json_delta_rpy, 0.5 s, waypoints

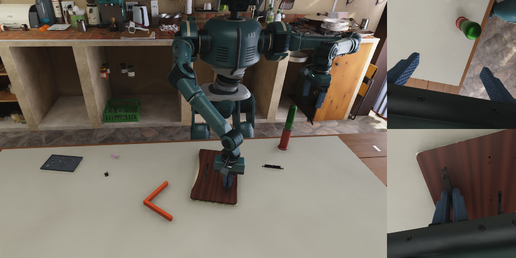R 555 -95 803, 0 1 -100, -24 -97 -1, 7. L 322 302 1042, 0 0 -100, -100 0 0, 108. Base. Camera 1274 -316 1543, -83 10 -55, 10 99 2

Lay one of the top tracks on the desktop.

{"right": {"position": {"x": 3.0, "y": -0.7, "z": -11.5}, "rotation": {"roll": 0.0, "pitch": 0.0, "yaw": 0.1}, "grip": 0.04}, "left": {"position": {"x": 0.0, "y": -0.1, "z": 0.0}}, "base": {"forward": 0.2, "left": 0.0, "turn_left": 0.0}}
